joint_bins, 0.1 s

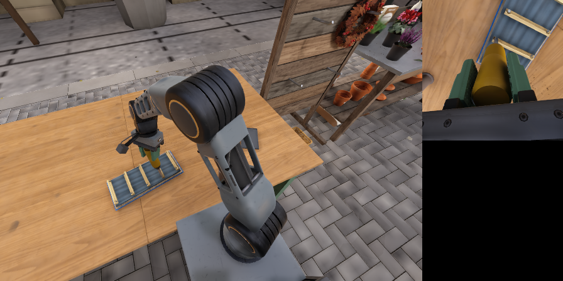R joints -24 24 106 17 57 58, 430 213 218, -19 19 -96, 70 71 0, 36. Torso joints 514. Base. Camera 8 138 774, 56 -23 -79, -38 -92 0

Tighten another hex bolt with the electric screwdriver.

128 128 128 128 128 128 70 128 128 128 128
